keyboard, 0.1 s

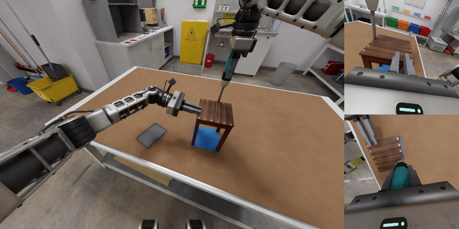R 215 189 424, 0 100 0, 27 0 96, 34. L 107 318 355, 94 17 -29, -29 0 -96, 13. Base. Head 0 44. Camera 530, 0 70 72, 100 0 0

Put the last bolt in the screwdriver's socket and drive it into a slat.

R> r1 x33
